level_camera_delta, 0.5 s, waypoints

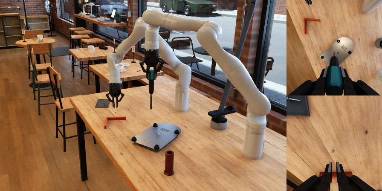R -188 748 1837, 1 96 -27, 100 0 4, 10. L 45 449 1521, 0 100 0, 99 0 15, 27. Camera 1576, 0 35 94, 100 0 0

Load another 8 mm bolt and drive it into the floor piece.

R498509501500500500501 L500499500500500500490
